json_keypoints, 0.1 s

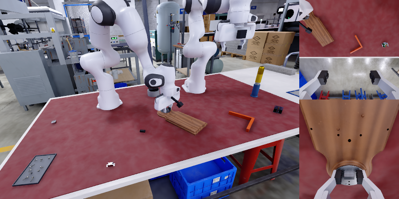R 328 -9 37, -1 0 -100, 46 -89 0, 27. L 450 290 396, 0 0 -100, 0 100 0, 80. Camera 1099 -320 519, -87 22 -44, 28 96 -6
{"right": {"points": [328.6, -9.1, 157.1, 316.8, 11.8, 37.2, 338.7, -30.0, 37.0]}, "left": {"points": [449.8, 289.9, 516.2, 450.1, 340.2, 396.3, 450.0, 240.2, 396.1]}}

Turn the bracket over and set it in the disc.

{"right": {"points": [328.5, -9.2, 164.4, 316.8, 11.8, 44.5, 338.7, -30.0, 44.3]}, "left": {"points": [449.9, 290.0, 516.4, 450.2, 340.3, 396.5, 450.1, 240.3, 396.3]}}
